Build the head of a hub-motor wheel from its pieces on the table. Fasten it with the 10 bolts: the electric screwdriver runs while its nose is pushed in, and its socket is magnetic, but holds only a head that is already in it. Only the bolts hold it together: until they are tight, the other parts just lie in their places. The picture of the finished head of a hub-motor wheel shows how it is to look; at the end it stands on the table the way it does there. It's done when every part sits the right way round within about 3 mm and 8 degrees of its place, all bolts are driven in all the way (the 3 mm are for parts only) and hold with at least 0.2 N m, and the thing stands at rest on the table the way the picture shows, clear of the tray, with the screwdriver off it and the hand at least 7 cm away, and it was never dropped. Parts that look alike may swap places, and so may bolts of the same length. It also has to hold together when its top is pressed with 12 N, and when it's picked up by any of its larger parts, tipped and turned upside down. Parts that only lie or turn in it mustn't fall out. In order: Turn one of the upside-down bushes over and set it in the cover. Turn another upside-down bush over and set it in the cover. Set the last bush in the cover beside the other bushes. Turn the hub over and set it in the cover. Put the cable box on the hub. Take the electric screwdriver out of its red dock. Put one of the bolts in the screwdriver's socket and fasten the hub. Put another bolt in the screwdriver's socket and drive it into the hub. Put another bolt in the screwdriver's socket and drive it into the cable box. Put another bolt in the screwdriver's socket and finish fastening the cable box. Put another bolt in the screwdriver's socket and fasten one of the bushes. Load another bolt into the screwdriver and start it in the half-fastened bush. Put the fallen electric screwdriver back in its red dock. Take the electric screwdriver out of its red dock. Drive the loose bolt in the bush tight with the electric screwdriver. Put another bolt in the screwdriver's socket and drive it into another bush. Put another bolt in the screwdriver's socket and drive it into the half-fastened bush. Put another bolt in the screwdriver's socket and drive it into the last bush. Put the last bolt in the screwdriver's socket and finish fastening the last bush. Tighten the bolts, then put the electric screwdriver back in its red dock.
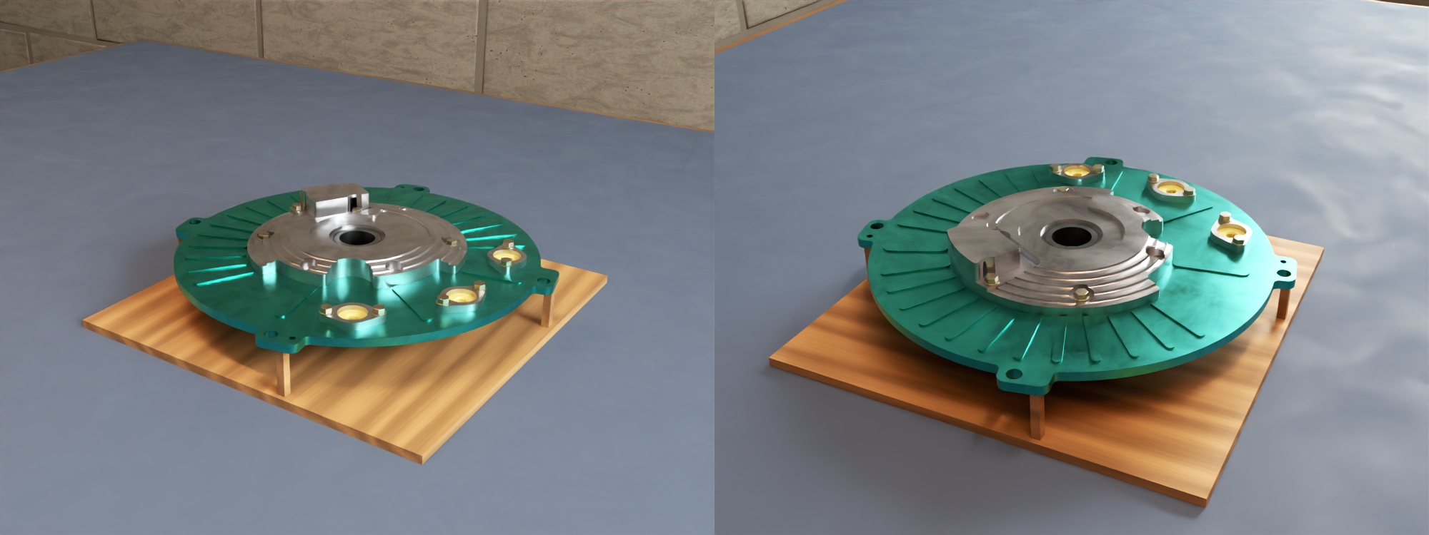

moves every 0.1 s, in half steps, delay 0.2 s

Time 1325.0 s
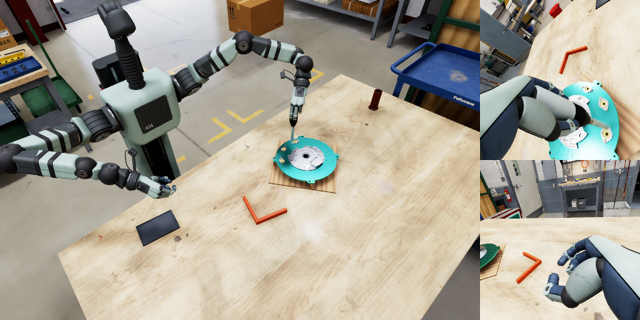C546 R429693409566555552561501421008t515525590i515554591m506536562r491534555e311653408 L541697499495600499525502597027t513481604i520441605m505441605r491464547e491636543

L496502501
L497502501m501514495
L497500501
hold
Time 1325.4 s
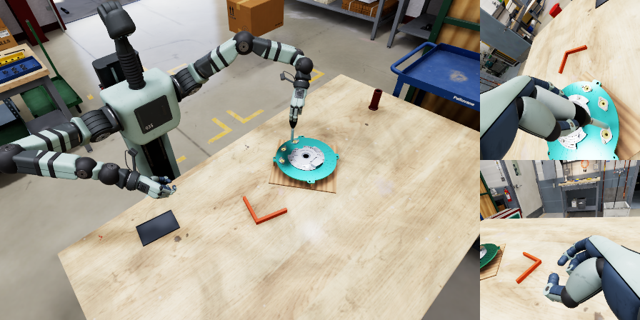C546 R429693409566555552561501421008t515525590i515554591m506536562r491534555e311653408 L541699499495600499525502597027t513481604i520441605m505441605r491464547e492636542

hold
hold
hold
hold
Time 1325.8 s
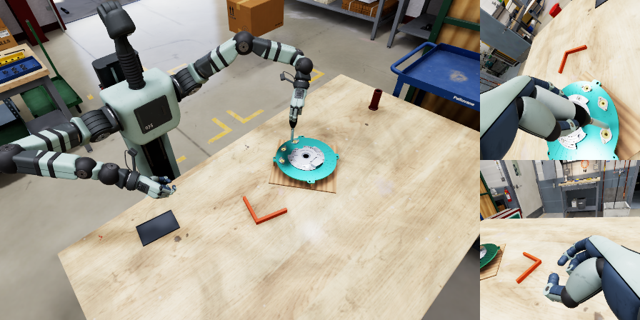C546 R428693409566555552561501421008t515525590i515554591m506536562r491534555e311653408 L541699499496600499525502597027t513481604i520441605m506441606r491464547e492636542

hold
hold
hold
hold
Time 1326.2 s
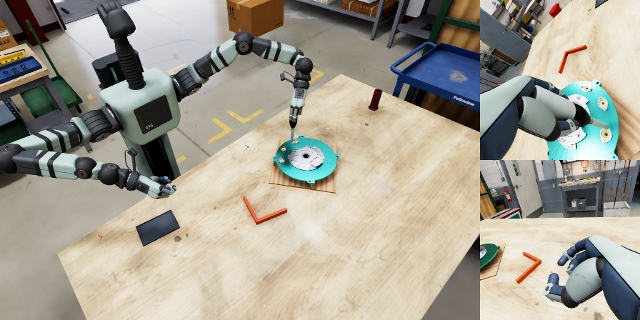C546 R428693409566555552561501421008t515525590i515554591m506536562r491534555e311653408 L541699499496600499525502597027t513481604i520441605m506441606r491464547e492636542

hold
hold
hold
hold
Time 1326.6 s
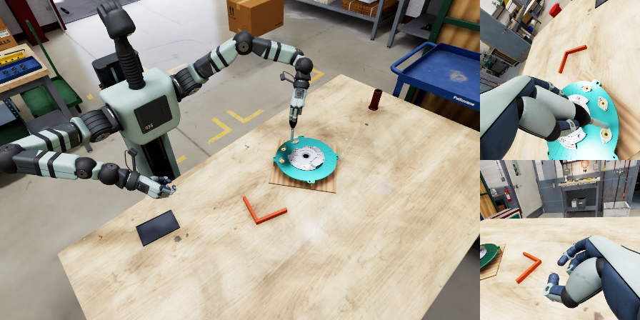C546 R428693409566555552561501421008t515525590i515554591m506536562r491534555e311653408 L541699499496600499525502597027t513481604i520441605m506441606r491464547e492636542

hold
hold
hold
hold
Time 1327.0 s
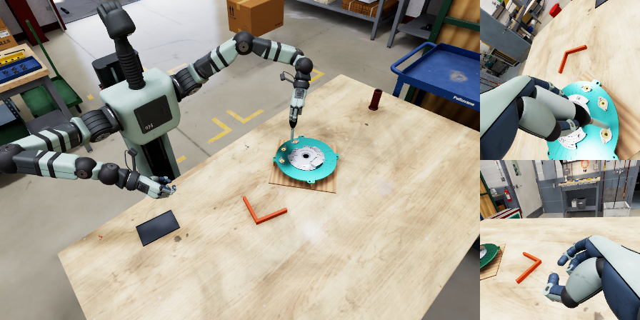C546 R428693409566555552561501421008t515525590i515554591m506536562r491534555e311653408 L541699499496600499525502597027t513481604i520441605m506441606r491464547e492636542

Lt504471489
hold
hold
hold
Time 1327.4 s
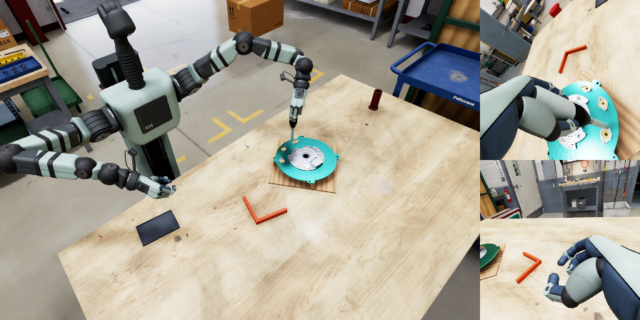C546 R428693409566555552561501421008t515525590i515554591m506536562r491534555e311653408 L541699499496600499525502597027t513481604i520441605m506441606r491464547e492636542

hold
hold
hold
hold
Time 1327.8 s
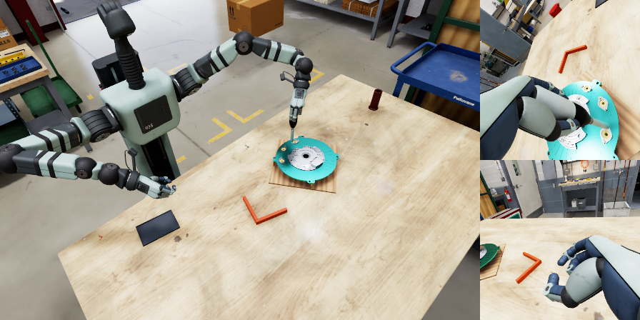C546 R428693409566555552561501421008t515525590i515554591m506536562r491534555e311653408 L541699499496600499525502597027t513481604i520441605m506441605r491464547e492636542

hold
hold
hold
hold
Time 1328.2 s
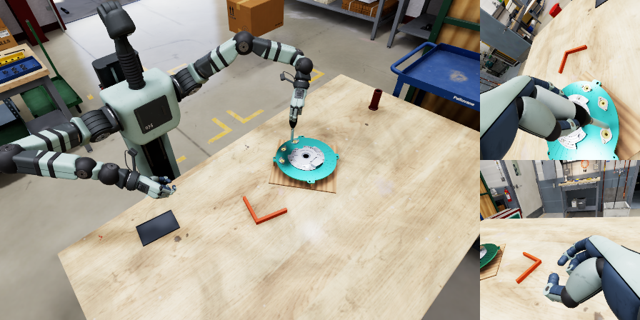C546 R428693409566555552561501421008t515525590i515554591m506536562r491534555e311653408 L541699499496600499525502597027t513481604i520441605m506441605r491464547e492636542

hold
hold
hold
Lm498514494
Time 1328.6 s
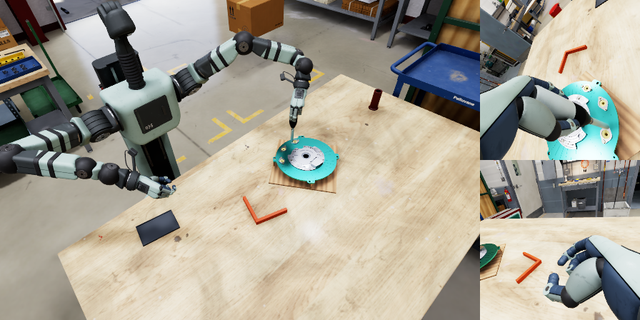C546 R428693409566555552561501421008t515525590i515554591m506536562r491534555e311653408 L541699499496600499525502597027t513481604i520441605m506441605r491464547e492636542

hold
hold
Lm500514495
L497498501
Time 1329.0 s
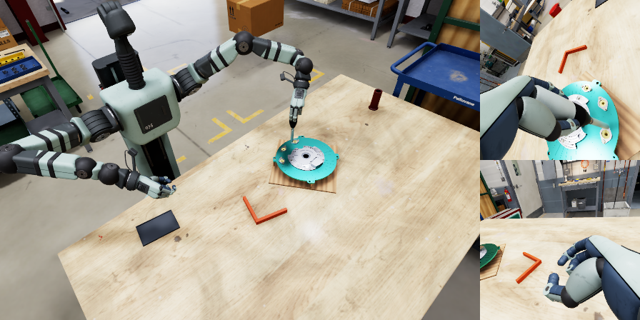C546 R428693409566555552561501421008t515525590i515554591m506536562r491534555e311653408 L541699499496600499525502597027t514481604i520441605m505441605r491464547e492636542

L497496501t502471489
L497494501
L497492501
hold
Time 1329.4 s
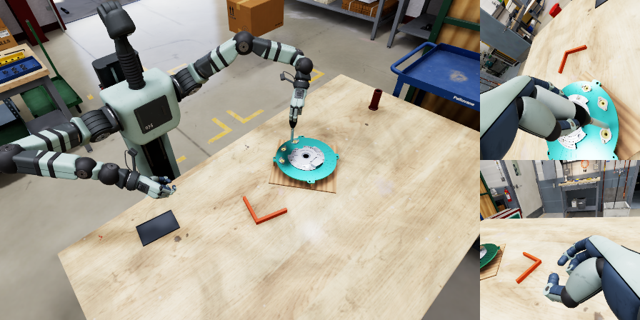C546 R428693409566555552561501421008t515525590i515554591m506536562r491534555e311653408 L541699499495600499525502597027t513481604i520441605m504441605r491464547e492636542

hold
hold
hold
hold
hold
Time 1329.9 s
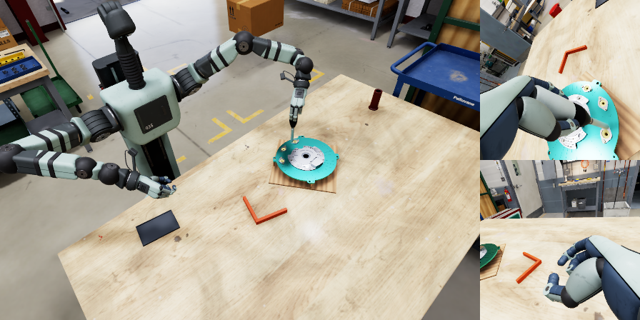C546 R429693409566555552561501421008t515525590i515554591m506536562r491534555e311653408 L541698499495600499525502597027t513481604i520441605m504441605r491464547e492636542

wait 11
Lt502471490
hold
hold
hold
Lt502471489
hold
hold
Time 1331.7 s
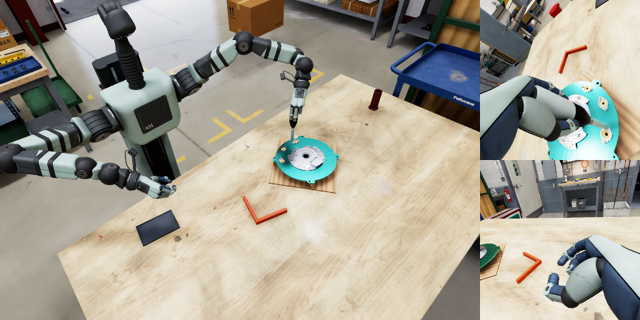C546 R429693409566555552561501421008t515525590i515554591m506536562r491534555e311653408 L541698499495600499525502597027t513481604i520441605m504441605r491464547e492636542

hold
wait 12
L495498503
L497500503
L497500501
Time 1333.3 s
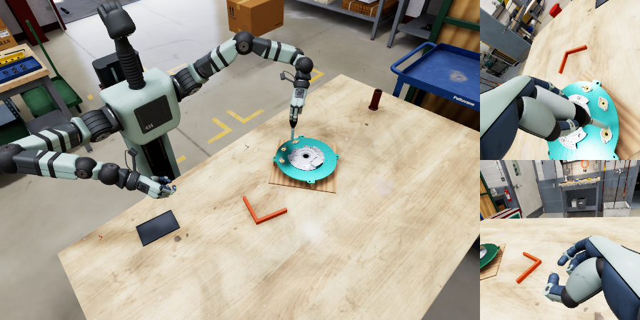C546 R429693409566555552561501421008t515525590i515554591m506536562r491534555e311653408 L541698499495600499525502597027t512481604i520441605m504441605r491464547e492636542

L497500501
hold
hold
hold
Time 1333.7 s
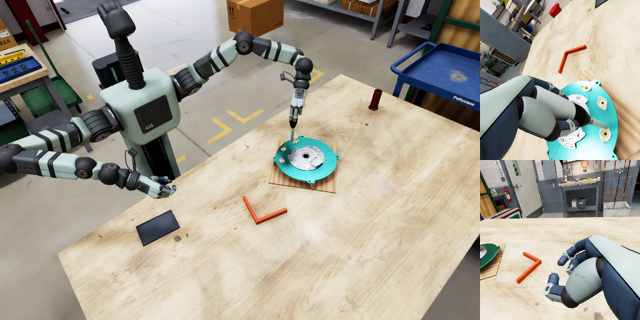C546 R429693409566555552561501421008t515525590i515554591m506536562r491534555e311653408 L541699499495600499525502597027t512481604i520441605m504441605r491464547e492636542

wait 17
Lt503471489
Li498515495
hold
hold
hold
hold
hold
hold
hold
hold
hold
hold
hold
hold
L497496501t503470488
L497500501t503469488i498516495m501515494
L496506501
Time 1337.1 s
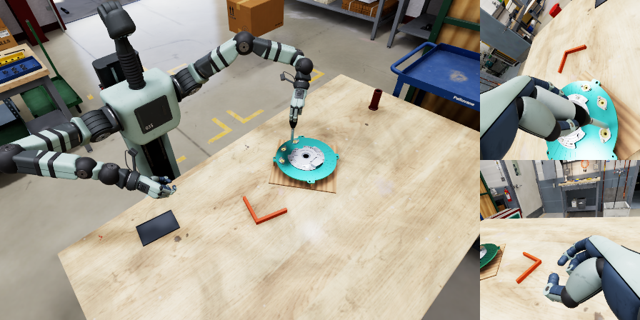C546 R429693409566555552561501421008t515525590i515554591m506536562r491534555e311653408 L541699499495600499525502597027t512481604i520441605m504441605r491464547e492637542

L496510501
L497512501500500500500
hold
L499506504
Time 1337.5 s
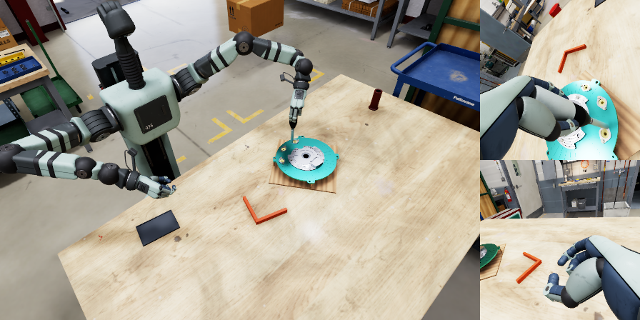C546 R428693409566555552561501421008t515525590i515554591m506536562r491534555e311653408 L541700499496600498525503597027t512481604i520441605m506441605r491464547e492637542

Lt497468487m499513495
L494508504t491469488i498517495m500511496
Lt490469488
hold
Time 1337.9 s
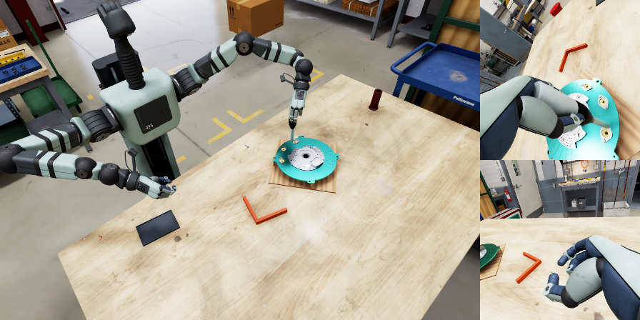C546 R428693408566555552561501421008t515525590i515554591m506536562r491534555e312653408 L541701499496600498524503597025t523480604i519441605m505444605r491464547e492637542

Lm500513495
hold
hold
L499508504i499516495
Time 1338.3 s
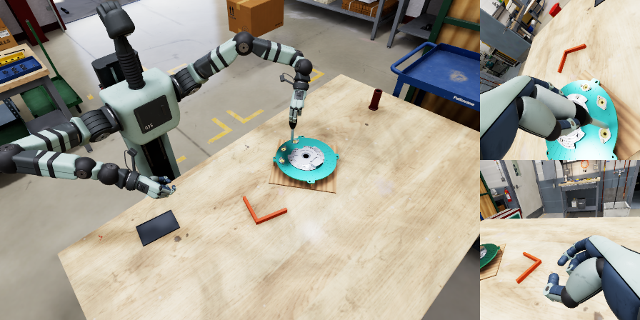C546 R428693409566555552561501421008t515525590i515554591m506536562r491534555e312653408 L541701499496600498525503597027t514481604i519441605m505442605r491464547e492637542

hold
hold
Lm500515494
hold
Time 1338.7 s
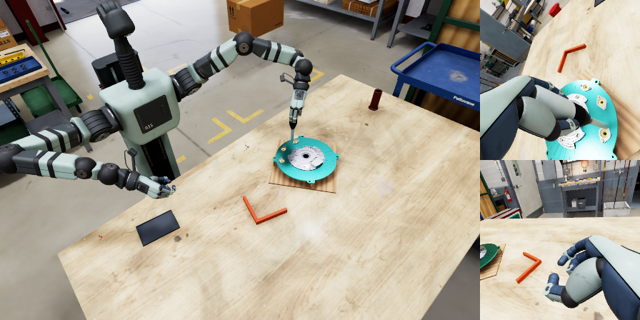C546 R428693409566555552561501421008t515525590i515554591m506536562r491534555e312653408 L541701499496600498525503597027t513481604i520441605m505441605r491464547e492637542

Lt499469488
L497504501t499470488m499514495
L496496501
L496486501i498515496
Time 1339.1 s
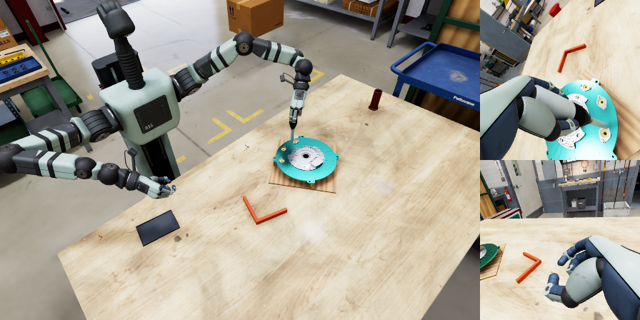C546 R428693409566555552561501421008t515525590i515554591m506536562r491534555e312653408 L541701499496600498525503597027t512481604i520441605m506441605r491464547e492637542

L497476501t501471489i498514496
L498472499t502471489
L496472501
Lt503471489
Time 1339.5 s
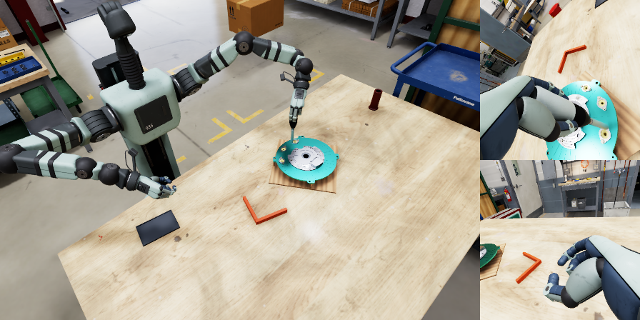C546 R429693409566555552561501421008t515525590i515554591m506536562r491534555e311653408 L541698499495600499525503597027t510481604i520441605m506441606r491464547e491636543

hold
L498498499t504471489
hold
hold
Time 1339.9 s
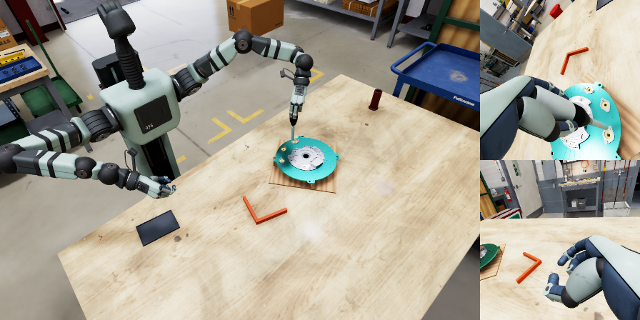C546 R428693409566555552561501421008t515525590i515554591m506536562r491534555e311653408 L541696499496600498525503597027t510481604i520441605m506441606r491464547e491636543

hold
hold
hold
Lt504471489
hold
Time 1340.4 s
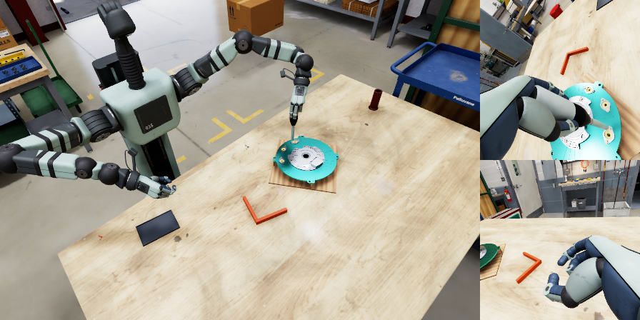C546 R429693409566555552561501421008t515525590i515554591m506536562r491534555e311653408 L541696499496600498525503597027t511481604i520441605m506441606r491464547e491636543

hold
hold
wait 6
Lt504471489
hold
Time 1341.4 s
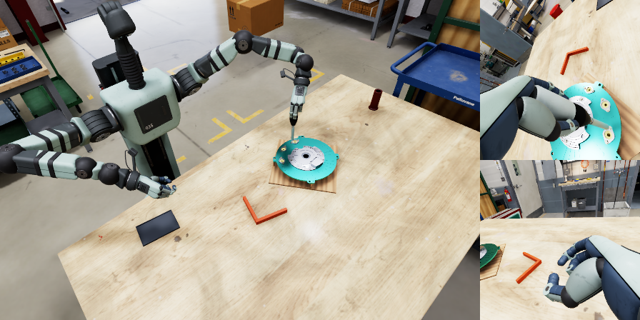C546 R429693409566555552561501421008t515525590i515554591m506536562r491534555e311653408 L541696499496600498525503597027t512481604i520441605m506441606r491464547e491636543

hold
hold
hold
Lt502471489
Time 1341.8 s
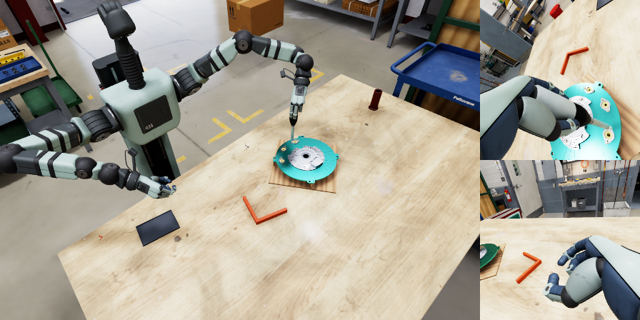C546 R429693409566555552561501421008t515525590i515554591m506536562r491534555e311653408 L541696499496600498525503597027t514481604i520441605m506441606r491464547e491636543

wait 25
L496494501
L496490499
L497484491
L494480481
L492478468
L490474455
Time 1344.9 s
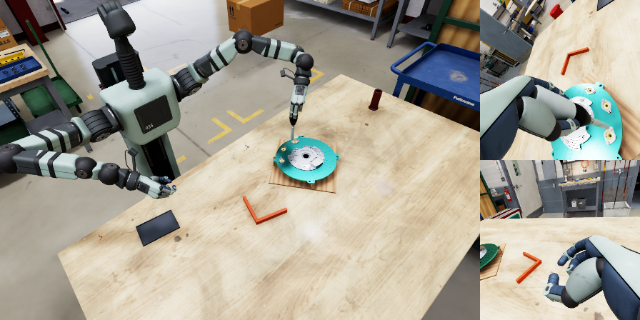C546 R429693409566555552561501421008t515525590i515554591m506536562r491534555e311653408 L541694498496600498525503597027t514481604i520441605m506441606r491464547e491636543

L488476446
L488484439
L491494438m499514494
L492504441
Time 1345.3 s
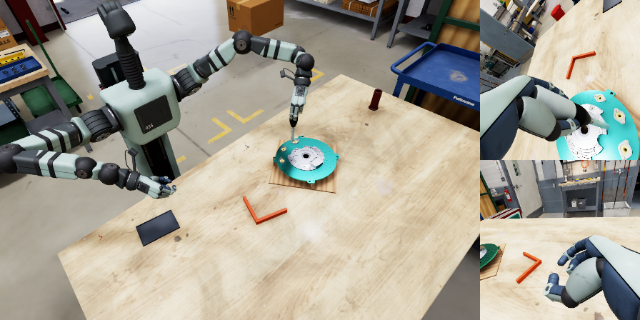C546 R428693409566555552561501421008t515525590i515554591m506536562r491534555e311653408 L539689487495600499525503597027t514481604i520441605m506441606r491464547e490634537

L491510449498500499500
L489514463t501471489
L489514475
L494514487
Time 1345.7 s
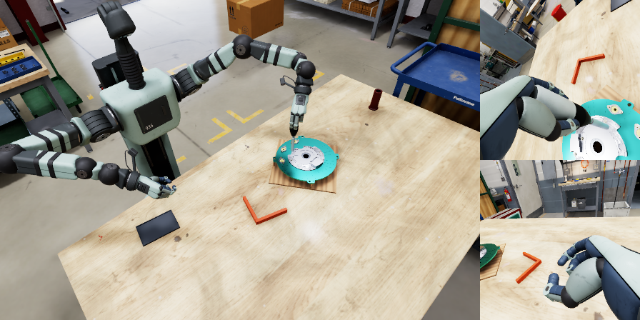C546 R429693408566555552561501421008t515525590i515554591m506536562r491534555e311653408 L538691475495600498525503597027t514481604i520441605m505441605r491464547e491636532

L497508497
L497502501
hold
hold
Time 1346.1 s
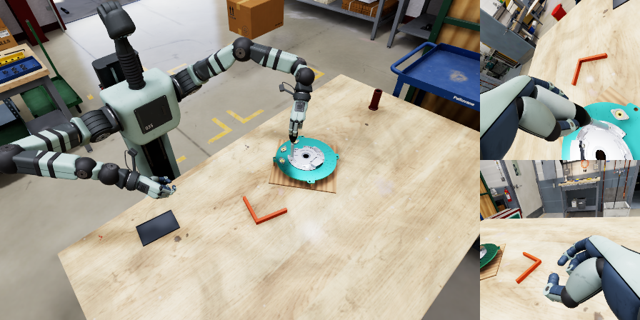C546 R428693409566555552561501421008t515525590i515554591m506536562r491534555e311653408 L537694471496600498525503597027t513481604i520441605m505441605r491464547e491636528

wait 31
L497498501
L496500499
L496506499
L496512501
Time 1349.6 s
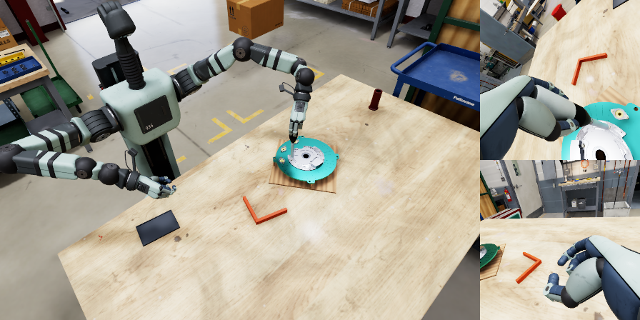C546 R428693409566555552561501421008t515525590i515554591m506536562r491534555e311653408 L537695472496600498525503597027t513481604i520441605m505441605r491464547e491636528

L497510501
L497506501
hold
hold
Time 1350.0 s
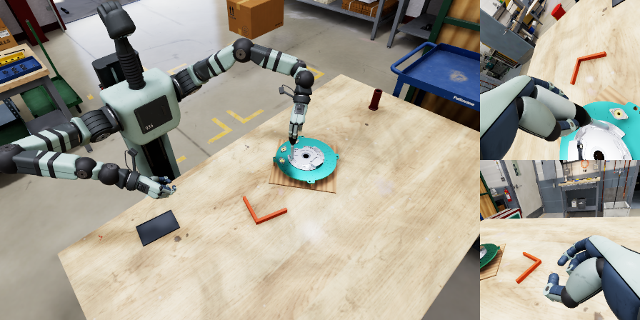C546 R428693409566555552561501421008t515525590i515554591m506536562r491534555e311653408 L537698471496600498525503597027t513481604i520441605m505441605r491464547e491637527

hold
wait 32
L495498503
hold
L496500501
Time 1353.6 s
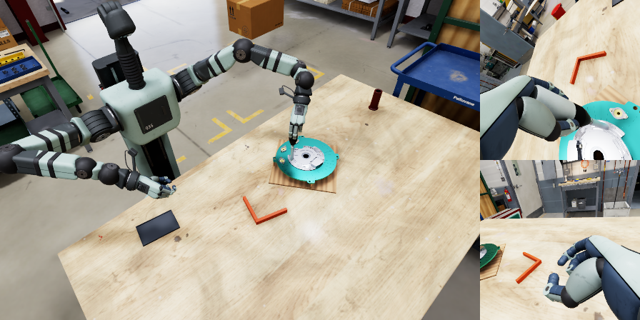C546 R428693409566555552561501421008t515525590i515554591m506536562r491534555e311653408 L537698471496600498525503597027t513481604i520441605m505441605r491464547e491637527

hold
L497502501
L496502501
hold
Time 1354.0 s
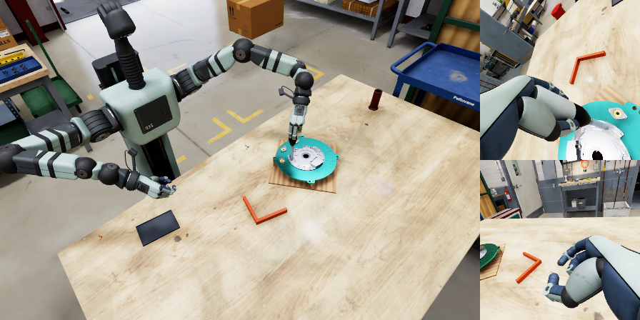C546 R428693409566555552561501421008t515525590i515554591m506536562r491534555e311653408 L537699471496600498525503597027t513481604i520441605m505441605r491464547e491637527

hold
hold
hold
hold
hold
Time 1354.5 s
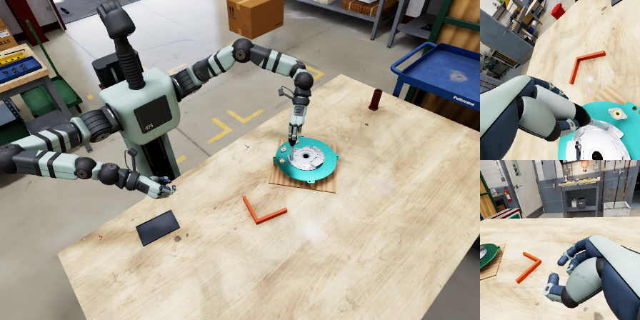C546 R428693409566555552561501421008t515525590i515554591m506536562r491534555e311653408 L536699471496600498525503597027t513481604i520441605m505441605r491464547e491637527

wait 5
Li497515496m501514495
hold
hold
Li499515496
hold
Lm499514495
hold
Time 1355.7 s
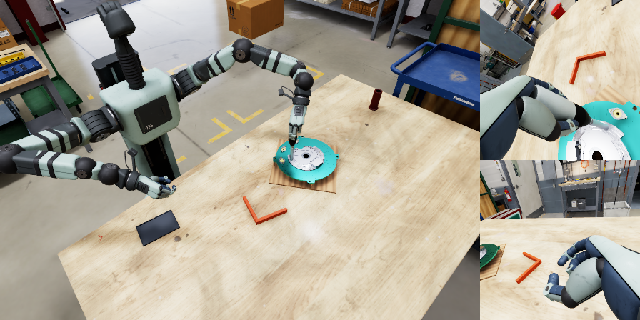C546 R428693409566555552561501421008t515525590i515554591m506536562r491534555e311653408 L536699471496600498525503597027t512481604i519441605m507441606r491464547e491637527

hold
hold
hold
Lt503471489
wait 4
Lm499514494
hold
Lt504471489
hold
hold
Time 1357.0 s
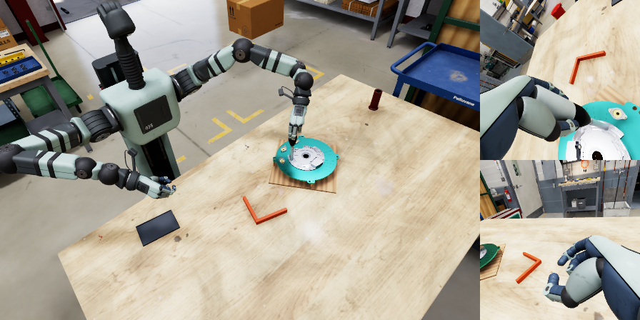C546 R428693409566555552561501421008t515525590i515554591m506536562r491534555e311653408 L536699471496600498525503597027t512481604i520441605m506441605r491464547e491637527

hold
hold
hold
Lm499514495
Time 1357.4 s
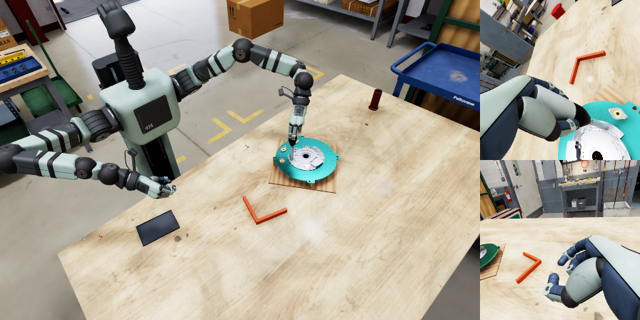C546 R428693409566555552561501421008t515525590i515554591m506536562r491534555e311653408 L536699471496600498525503597027t513481604i520441605m506441605r491464547e491637527

L497502501t503469488i498516495m499515494
L497504501
L497506501t503468487
L499506502
L499506502i497516495
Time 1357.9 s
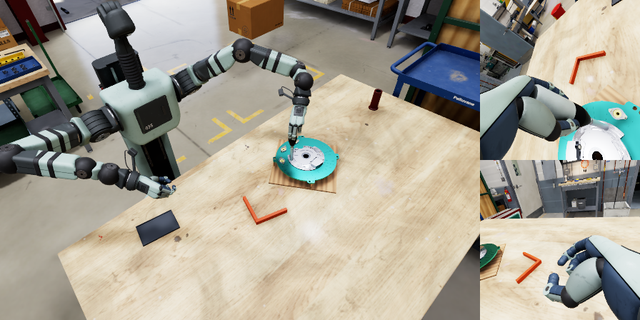C546 R428693409566555552561501421008t515525590i515554591m506536562r491534555e311653408 L536699471496600498525503597027t513481604i520441605m506441605r491464547e491637527

hold
L497506501
L499508502i498516495
hold
